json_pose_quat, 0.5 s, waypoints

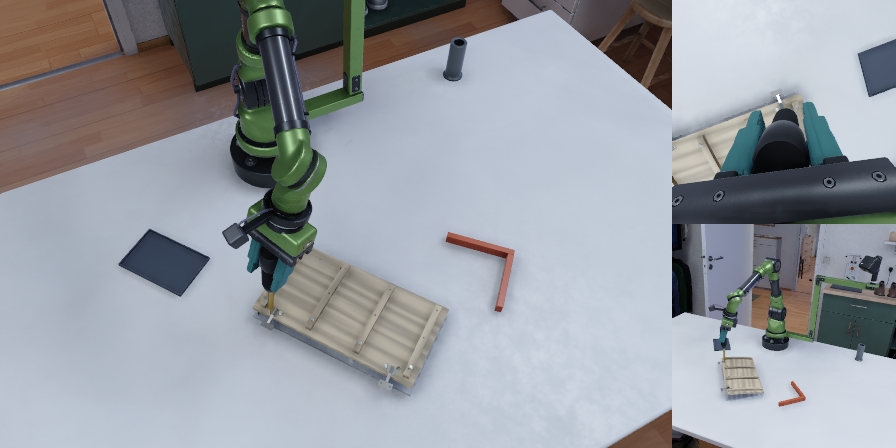R 378 -146 184, 1 -31 -95, -90 -42 13, 39. Camera 854 -260 967, -53 26 -81, 45 90 0
{"arm": {"position": [0.378, -0.146, 0.184], "rotation": [0.130, 0.839, -0.521, 0.089], "gripper": 0.039}}

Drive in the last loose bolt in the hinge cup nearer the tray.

{"arm": {"position": [0.410, -0.131, 0.173], "rotation": [0.235, 0.835, -0.496, 0.024], "gripper": 0.000}}
